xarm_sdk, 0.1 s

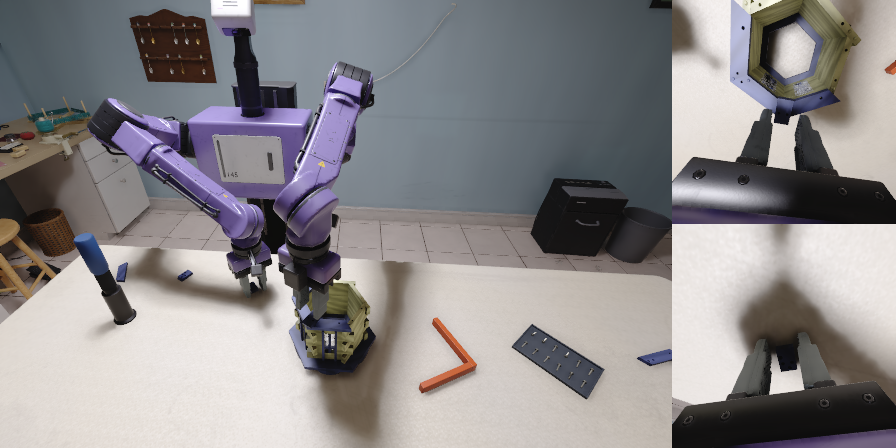R 410 65 16, 0 0 -100, 65 -76 0, 33. L 600 245 178, 0 0 -100, 50 87 0, 29. Base. Camera 993 315 620, -83 -6 -56, -7 100 1
right.set_servo_cartesian([410.2, 64.8, 16.3, -180.0, 0.2, 40.5])
right.set_gripper_position(299)
left.set_servo_cartesian([599.6, 245.2, 178.0, -179.9, 0.1, 150.3])
left.set_gripper_position(261)
base.move(0.0, 0.0, 0.0)

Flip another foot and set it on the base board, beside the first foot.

right.set_servo_cartesian([409.8, 64.6, 14.2, -180.0, 0.2, 40.5])
left.set_servo_cartesian([599.6, 245.1, 178.0, -179.9, 0.0, 150.3])
